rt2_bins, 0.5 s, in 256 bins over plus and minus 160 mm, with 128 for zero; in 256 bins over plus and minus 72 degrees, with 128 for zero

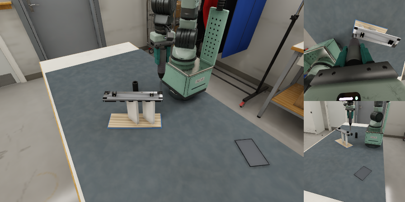R 287 125 1142, 0 1 -100, 99 -15 0, 37. Camera 703 676 1482, -42 -64 -65, -84 55 0

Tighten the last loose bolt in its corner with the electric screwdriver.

0 122 129 121 128 128 128 181
